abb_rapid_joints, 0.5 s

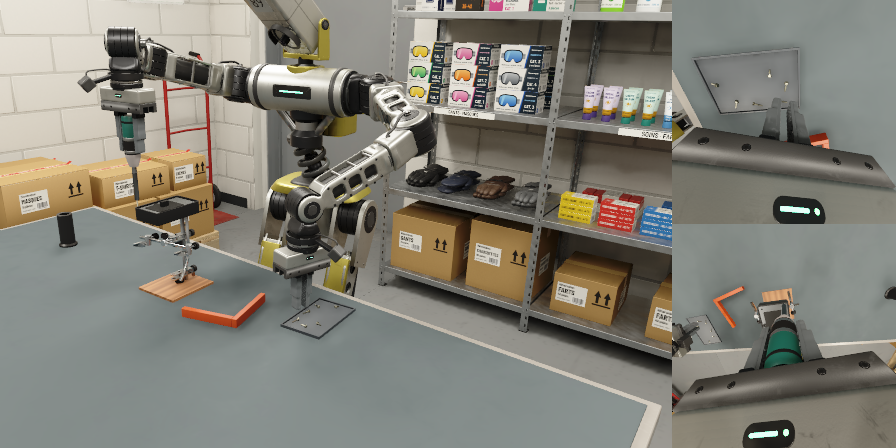R joints 105 15 -92 55 -80 100 -139, 563 -111 343, 1 0 -100, 0 -100 0, 34. L joints 81 42 -107 74 -88 64 101, 512 275 56, 1 -4 -100, 93 -36 2, 10. Torso joints 431. Base. Camera 1419 835 595, -83 -44 -33, -48 88 2
T_ROB_R: MoveAbsJ [104.8,14.9,-91.7,54.8,-79.8,99.7,-139.4], vmax, fine, tool0;
T_ROB_R: g_MoveTo 34.0;
T_ROB_L: MoveAbsJ [80.9,42.5,-107.0,74.2,-88.5,64.2,101.0], vmax, fine, tool0;
T_ROB_L: g_MoveTo 10.3;
Set_torso [431.2];
Set_base [0.0,0.0,0.0];

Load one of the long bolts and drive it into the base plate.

T_ROB_R: MoveAbsJ [104.9,14.9,-91.7,54.9,-79.8,99.7,-139.3], vmax, fine, tool0;
T_ROB_R: g_MoveTo 0.0;
T_ROB_L: MoveAbsJ [78.8,39.7,-107.8,70.1,-89.4,63.8,104.6], vmax, fine, tool0;
